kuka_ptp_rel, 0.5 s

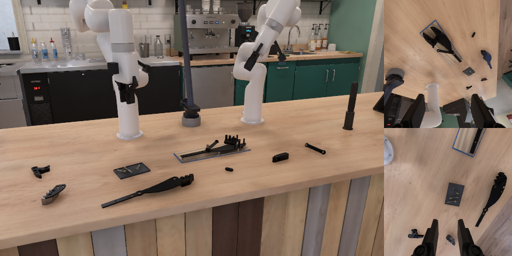R joints 36 -32 -34 133 -17 75 -105, 405 -364 1033, 0 0 -100, 90 43 0, 31. L joints 56 -27 -31 125 16 69 -99, 394 113 1113, -8 -51 -86, 87 -46 19, 70. Camera 1464 -474 1268, -90 29 -32, 31 95 -1

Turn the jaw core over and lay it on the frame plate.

R: PTP_REL {A1 -6.78, A2 5.24, A3 -6.05, A4 2.16, A5 -0.46, A6 -8.27, A7 9.06}
L: PTP_REL {A1 -0.10, A2 3.18, A3 -3.23, A4 3.16, A5 12.36, A6 -5.45, A7 7.84}
